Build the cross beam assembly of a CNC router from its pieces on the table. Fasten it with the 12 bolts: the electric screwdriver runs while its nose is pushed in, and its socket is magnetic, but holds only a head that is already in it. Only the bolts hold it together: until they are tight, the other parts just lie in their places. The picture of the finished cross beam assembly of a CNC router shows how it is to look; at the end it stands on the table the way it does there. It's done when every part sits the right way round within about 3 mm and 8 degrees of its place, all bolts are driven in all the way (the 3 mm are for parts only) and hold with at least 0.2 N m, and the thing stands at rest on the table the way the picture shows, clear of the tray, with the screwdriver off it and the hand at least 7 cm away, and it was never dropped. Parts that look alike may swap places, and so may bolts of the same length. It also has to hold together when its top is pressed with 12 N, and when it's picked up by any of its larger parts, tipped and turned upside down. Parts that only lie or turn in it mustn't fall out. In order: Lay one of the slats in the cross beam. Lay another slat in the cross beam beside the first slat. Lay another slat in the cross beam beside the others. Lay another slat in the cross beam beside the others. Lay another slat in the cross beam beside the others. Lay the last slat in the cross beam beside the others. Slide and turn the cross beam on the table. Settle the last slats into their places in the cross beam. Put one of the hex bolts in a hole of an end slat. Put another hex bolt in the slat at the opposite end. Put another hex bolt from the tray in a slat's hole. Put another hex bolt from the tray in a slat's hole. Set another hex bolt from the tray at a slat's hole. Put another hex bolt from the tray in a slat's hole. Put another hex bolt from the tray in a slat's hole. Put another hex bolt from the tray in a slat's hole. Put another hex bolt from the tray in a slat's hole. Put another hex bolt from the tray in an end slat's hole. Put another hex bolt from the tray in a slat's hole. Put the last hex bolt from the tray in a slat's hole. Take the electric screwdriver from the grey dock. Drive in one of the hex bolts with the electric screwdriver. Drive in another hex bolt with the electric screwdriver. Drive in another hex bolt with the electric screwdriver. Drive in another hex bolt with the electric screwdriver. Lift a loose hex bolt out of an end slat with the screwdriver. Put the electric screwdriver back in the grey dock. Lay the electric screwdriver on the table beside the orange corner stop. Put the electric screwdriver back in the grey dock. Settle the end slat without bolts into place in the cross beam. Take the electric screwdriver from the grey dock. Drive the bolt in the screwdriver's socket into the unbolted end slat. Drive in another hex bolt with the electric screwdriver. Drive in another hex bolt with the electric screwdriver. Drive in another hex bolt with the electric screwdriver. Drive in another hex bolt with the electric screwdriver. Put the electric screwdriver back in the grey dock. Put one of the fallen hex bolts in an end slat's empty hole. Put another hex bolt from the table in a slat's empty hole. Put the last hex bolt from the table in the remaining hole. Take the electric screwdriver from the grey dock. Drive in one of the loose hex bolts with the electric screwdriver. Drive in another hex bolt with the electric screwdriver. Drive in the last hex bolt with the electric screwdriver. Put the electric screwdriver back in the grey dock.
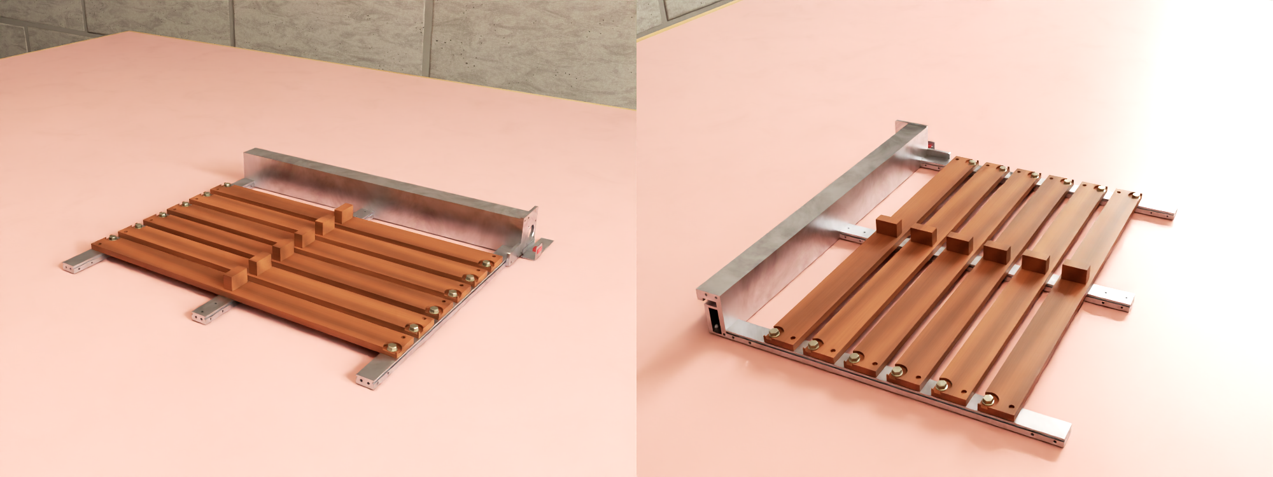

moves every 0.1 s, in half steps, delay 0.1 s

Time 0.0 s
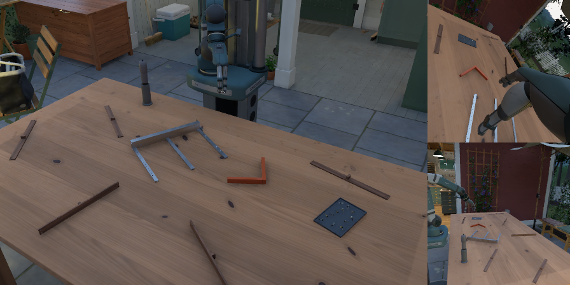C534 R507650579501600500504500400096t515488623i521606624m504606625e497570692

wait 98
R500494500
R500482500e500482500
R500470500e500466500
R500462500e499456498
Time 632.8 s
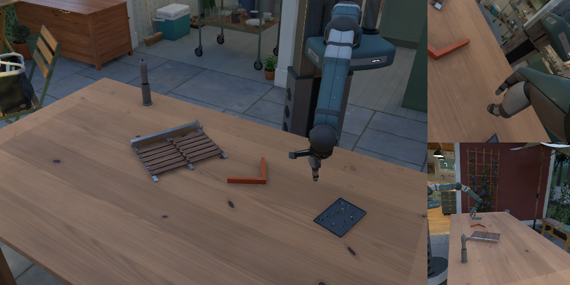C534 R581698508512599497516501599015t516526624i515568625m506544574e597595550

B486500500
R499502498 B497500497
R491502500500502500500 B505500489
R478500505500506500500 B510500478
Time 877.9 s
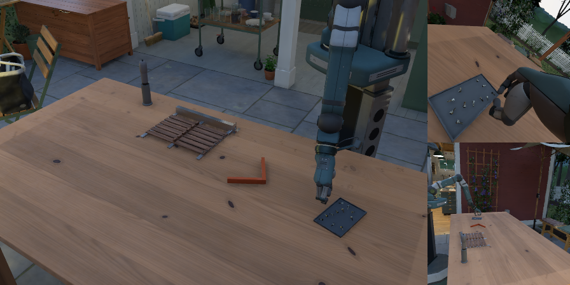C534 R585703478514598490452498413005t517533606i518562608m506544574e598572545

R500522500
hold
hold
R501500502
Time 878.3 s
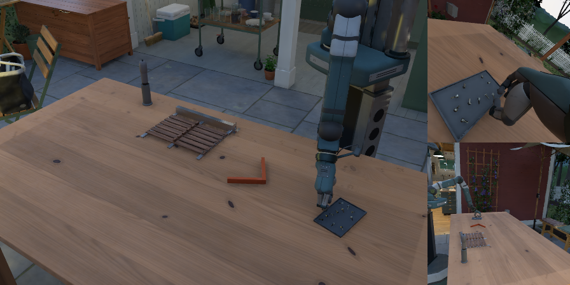C534 R586709478514598490452498412005t517533606i518562608m506544574e598576543

hold
R500500500
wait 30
R502502499t500501500i500499500
R508510489498498501500
R514518483496496502500
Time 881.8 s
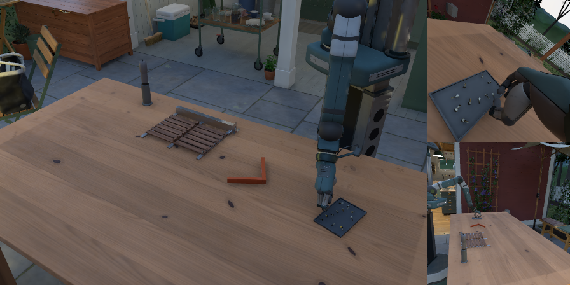C534 R586709478514598490452498412005t517533606i518561608m506544574e598577542

R514524483
R510526490498498501500
R504522495
R502518499
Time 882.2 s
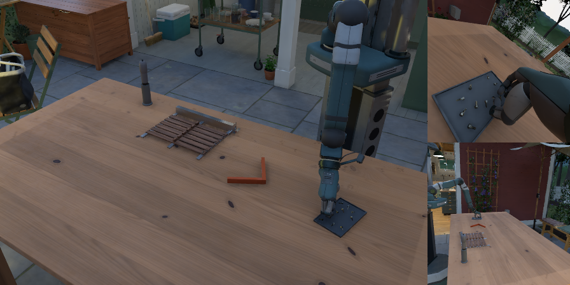C534 R589714475514598489455496411004t517534606i518561608m506544574e599582540

hold
R500502500
Rt500503501i500495500
hold
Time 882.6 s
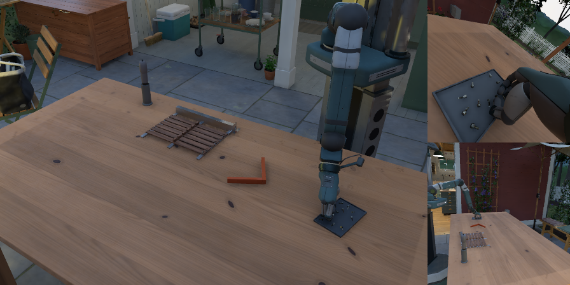C534 R589716474514598489455496411003t517534606i518560608m506544574e599584540

Rt500503500i501495500
Rt500502500i501495500
Rt500502500i501495500
Rt500502500
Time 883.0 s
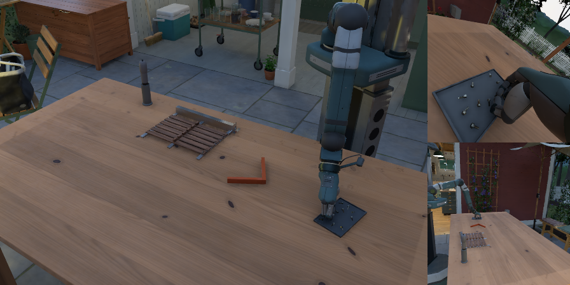C534 R589716474514598489455496411000t518537606i519554608m506544574e599584540

Rt500500499i500498498
Rt500503498i500496497m500500498
Rm500500497
Ri501496498m500500497
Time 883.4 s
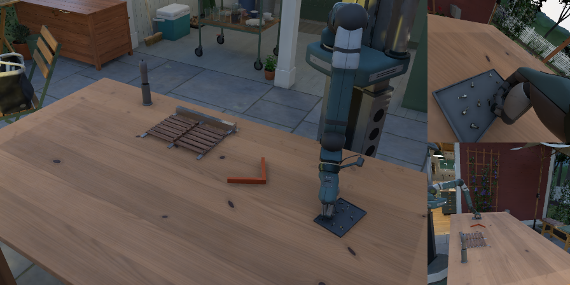C534 R589716474514598489455496411000t518538605i519551607m506544573e599584540

Rt500504499i501495498m500500497
Rt500505498i501495497m500500497
Rm500500497
Ri501495497m500500497
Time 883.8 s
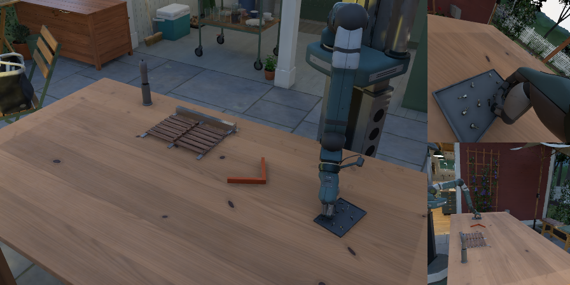C534 R589716474514598489455496411000t518538606i519551608m507544569e599584540

Rm500500497
Rm500500497
Rm500500497
hold
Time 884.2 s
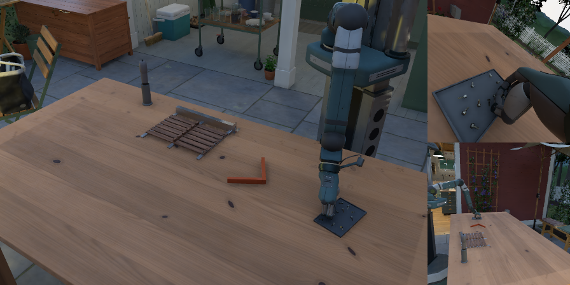C534 R589716474514598489455496411000t518538606i520551608m507544565e599584540

Rm500501498
Rt501505498
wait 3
R500498500
R500494500
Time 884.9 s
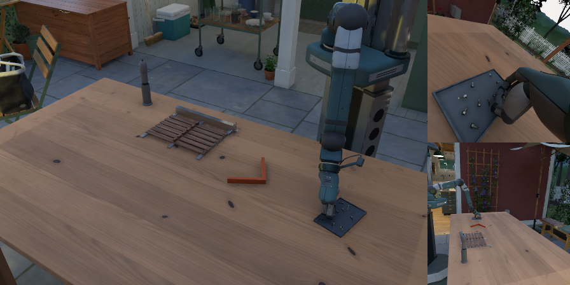C534 R589716474514598489455496411000t518539606i520551608m507545563e599584540

R500490500
R500486500
R500486500
R500488500500500500500
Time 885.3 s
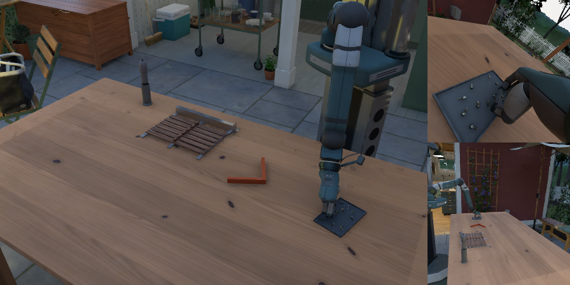C534 R589714474514598488455496411000t518539606i519551608m507545563e600582540

R500492500
hold
hold
hold
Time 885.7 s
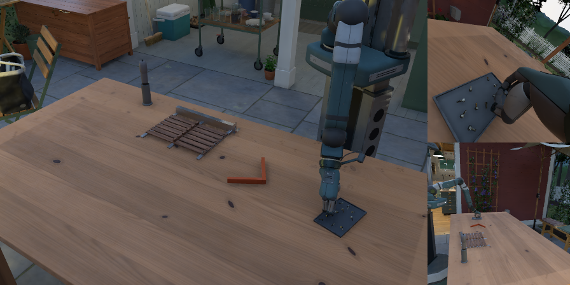C534 R589712474514598488455496411000t518539606i519551608m507545563e600581540

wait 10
R498486501
R498466501
R481452503500504500500
R455448509500510500500
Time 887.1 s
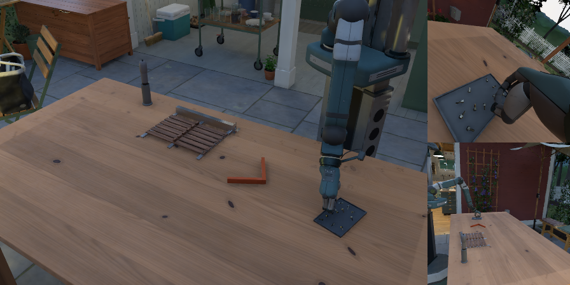C534 R589709474514598488455496411000t518539606i519551608m507545563e600578542

R426460515500516500500
R408482522502518499500
R401496526500520500500
R400502529500520500500
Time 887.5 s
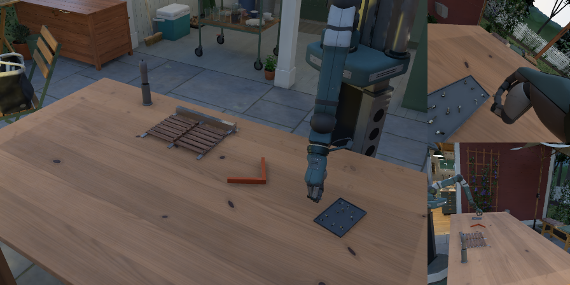C534 R574701477513598487446496416000t518539606i519551608m507545563e593572546

R399502532500520500500
R396498535500520500500
R397496542500520500500
R400498547500520500500
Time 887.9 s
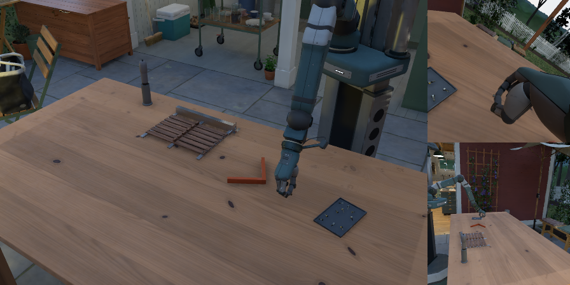C534 R553701484512598485433497425000t518539606i519551608m507545563e583573551

R404500549500520500500
R405498551500520500500
R404500554500520500500
R408502556500520500500
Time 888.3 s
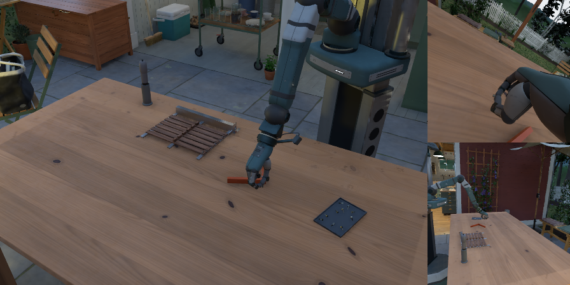C534 R532701494510598484423497437000t518539606i519551608m507545563e573573557

R411502562500520500500
R414500564500520500500
R416500568500520500500
R417498570500520500500
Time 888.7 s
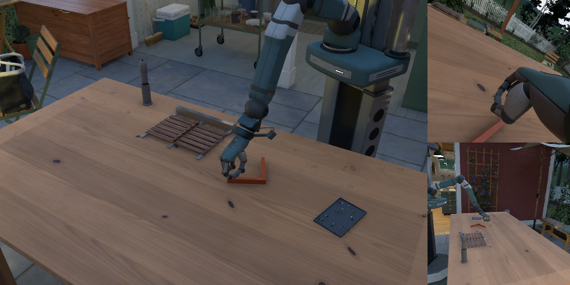C534 R513701506507598482414497449000t518539606i519551608m507545563e564574564

R422498574498520501500
R427502580498520501500
R431504583500520500500
R432502584500520500500
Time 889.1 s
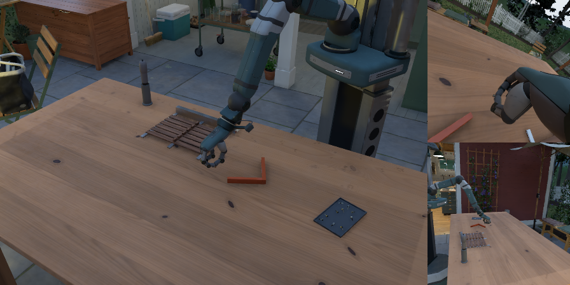C534 R495701524504598480407497465000t518539606i519551608m507545563e554576575

R433502586500520500500
R436502587500520500500
R441500589500520500500
R443498592500520500500
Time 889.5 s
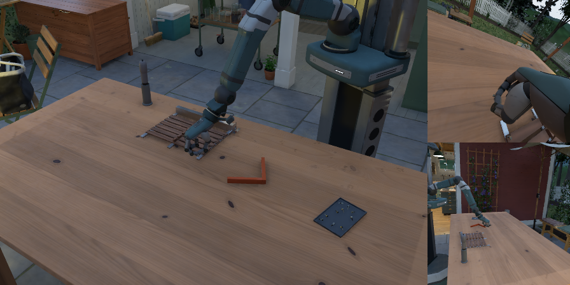C534 R482702539502598479403497477000t518539606i519551608m507545563e549577582

R446496593500518500500
R449498596500518500500
R451500599500520500500
R452500601500520500500
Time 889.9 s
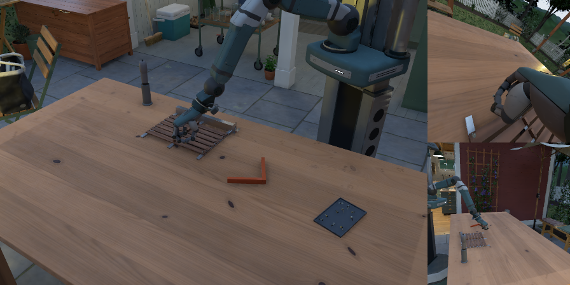C534 R471701559500598479400498492000t518539606i519551608m507545563e545577592

R457498602500518500500
R465498603500518500500
R470498605500518500500
R472498604500518500500
